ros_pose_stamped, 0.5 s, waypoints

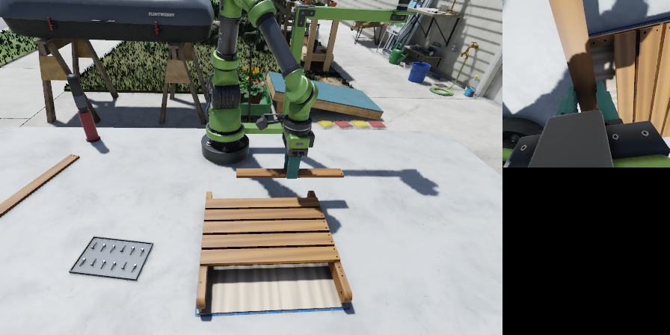R 249 180 102, 5 1 -100, 100 -1 5, 32. Camera 838 10 551, -80 8 -60, 7 100 5
pose: {position: {x: 0.2486, y: 0.1805, z: 0.1020}, orientation: {x: 0.710, y: 0.704, z: 0.018, w: 0.014}}
gripper: {position: 0.0319}

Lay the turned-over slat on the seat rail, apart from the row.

pose: {position: {x: 0.2826, y: 0.1021, z: 0.0823}, orientation: {x: 0.708, y: 0.703, z: 0.046, w: 0.044}}
gripper: {position: 0.0220}
